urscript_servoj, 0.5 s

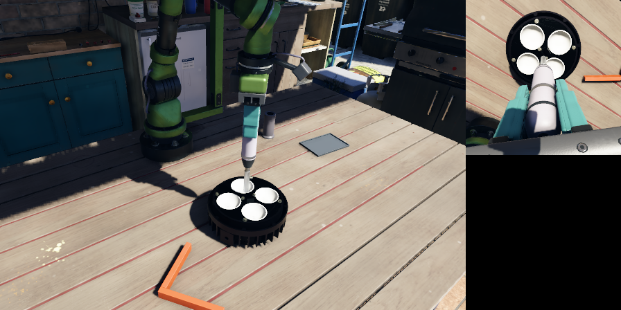R joints -8 13 -9 87 -27 96 105, 409 5 266, 0 0 -100, 71 -71 0, 32. Camera 861 -393 590, -66 51 -55, 59 80 4
servoj([-0.1389, 0.2338, -0.1550, 1.5152, -0.4695, 1.6679, 1.8342])
rq_move(167)

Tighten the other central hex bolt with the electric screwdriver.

servoj([-0.1460, 0.2359, -0.1510, 1.5208, -0.4649, 1.6590, 1.8488])
rq_move(254)
